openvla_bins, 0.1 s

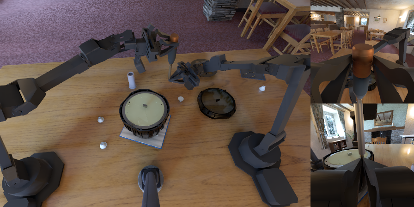R 71 -106 646, -90 37 -24, -44 -72 54, 2. L 66 -212 497, 97 -12 22, 23 79 -57, 31. Head -6 54. Camera 659, 0 -59 -81

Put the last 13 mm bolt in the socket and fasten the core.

127 128 128 128 128 129 1 128 128 128 128 128 128 99 128 128
